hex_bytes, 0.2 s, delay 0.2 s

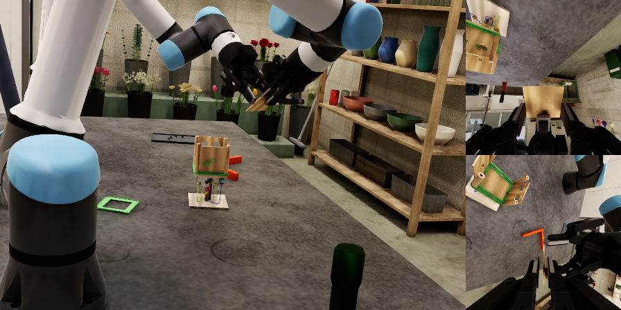R 110 189 1261, -44 67 60, -40 -74 53, 12. L 83 199 1297, 50 55 -67, 80 0 60, 54. Camera 439, 3 26 97, 100 -10 0

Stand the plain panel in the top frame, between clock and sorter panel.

800801801800800800DAA8018007FF800800800678
